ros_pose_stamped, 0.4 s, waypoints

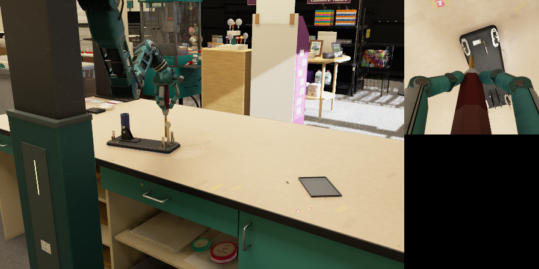R 506 148 178, 0 0 -100, -83 56 0, 25, tips 0 -21 152, 18 11 152, -17 10 152. Base. Camera -717 -969 543, 76 58 -28, 60 -80 -1
pose: {position: {x: 0.5062, y: 0.1476, z: 0.1778}, orientation: {x: 0.471, y: -0.882, z: -0.002, w: 0.000}}
gripper: {position: 0.0250}
thumb: {thumb_x: 0.0000, thumb_y: -0.0214, thumb_z: 0.1519}
index: {index_x: 0.0185, index_y: 0.0107, index_z: 0.1517}
middle: {middle_x: -0.0170, middle_y: 0.0098, middle_z: 0.1523}
base: {forward: 0.0000, left: 0.0000, turn_left: 0.000}

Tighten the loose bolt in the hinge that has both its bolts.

pose: {position: {x: 0.5140, y: 0.1471, z: 0.1728}, orientation: {x: 0.471, y: -0.882, z: -0.002, w: 0.000}}
gripper: {position: 0.0103}
thumb: {thumb_x: -0.0020, thumb_y: 0.0006, thumb_z: 0.1408}
index: {index_x: -0.0105, index_y: 0.0077, index_z: 0.1377}
middle: {middle_x: 0.0140, middle_y: -0.0122, middle_z: 0.1283}
